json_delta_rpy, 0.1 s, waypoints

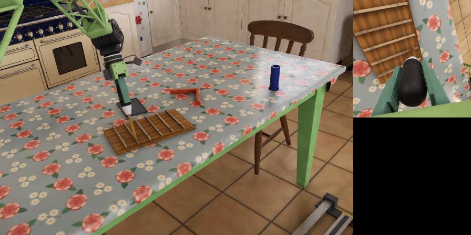R 920 0 142, -28 -27 -92, -70 -60 39, 36. Base. Camera 28 -458 633, 83 26 -50, 25 -96 -7

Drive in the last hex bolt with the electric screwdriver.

{"arm": {"position": {"x": -0.4, "y": 1.3, "z": 6.3}, "rotation": {"roll": 1.4, "pitch": -1.0, "yaw": 0.0}, "grip": 0.00}, "base": {"forward": -0.1, "left": 0.1, "turn_left": 0.0}}
